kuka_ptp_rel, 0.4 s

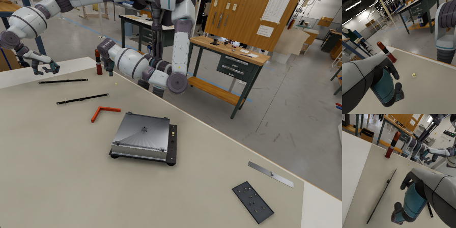R joints 75 48 -94 71 112 -92 -133, 587 -366 85, -3 2 -100, -88 46 3, 29, tips 24 24 133, 24 92 135, 8 54 93. L joints 35 28 -62 122 65 -77 -41, 306 -96 121, -2 -2 -100, 40 91 -3, 3, tips 24 -41 133, 26 -75 135, 9 -55 93. Torso joints 567. Base. Camera 926 838 652, -68 -42 -60, -61 78 15

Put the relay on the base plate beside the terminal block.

R: PTP_REL {A1 0.01, A2 -0.05, A3 -0.01, A4 -0.02, A5 -0.01, A6 -0.01, A7 0.04}
R: GRIP(29.4)
L: PTP_REL {A1 -0.60, A2 -4.89, A3 -6.40, A4 -4.76, A5 -1.59, A6 0.16, A7 -6.91}
L: GRIP(3.7)
